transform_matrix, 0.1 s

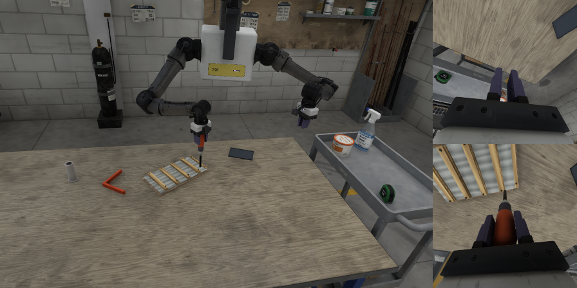R 446 -130 218, 0 2 -100, -67 75 1, 35. L 447 370 334, 0 0 -100, -88 -47 0, 14. Base. Camera 1647 -128 969, -84 5 -54, 2 100 6
right matrix: -0.746 -0.666 0.000 0.446 -0.666 0.746 0.015 -0.130 -0.010 0.011 -1.000 0.218; gripper: 0.035
left matrix: 0.466 -0.885 -0.003 0.447 -0.885 -0.466 -0.002 0.370 0.000 0.003 -1.000 0.334; gripper: 0.014
base: 0.000 0.000 0.000

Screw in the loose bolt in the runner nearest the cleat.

right matrix: -0.747 -0.665 0.010 0.446 -0.665 0.747 0.011 -0.130 -0.015 0.001 -1.000 0.218; gripper: 0.000
left matrix: 0.466 -0.885 -0.002 0.447 -0.885 -0.466 -0.002 0.370 0.001 0.003 -1.000 0.334
